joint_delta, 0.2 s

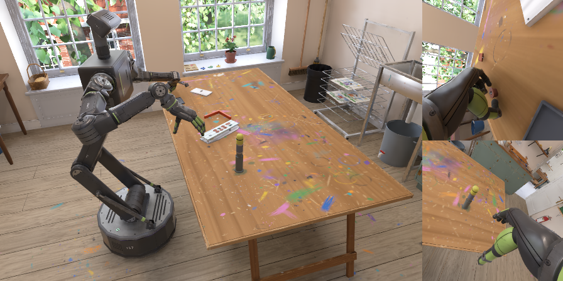R joints 52 82 -37 118 -107 75 -146, 444 -376 321, 0 0 -100, 100 0 0, 96, tips 15 -12 123, 21 106 124, 4 106 125, -13 107 122, -28 104 102. L joints -7 51 12 65 8 -81 58, 212 725 5, -47 4 -88, -8 -100 0, 21, tips 17 -21 106, 17 -72 108, 7 -44 74, -10 -40 65, -22 -39 58. Torso joints 457. Base. Camera 551 -1463 980, -1 84 -55, 100 -1 -3

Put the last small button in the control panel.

R501499500500500501500500 L391482615579553578539501i500500500m500500500r500500501l500500502 B500500500
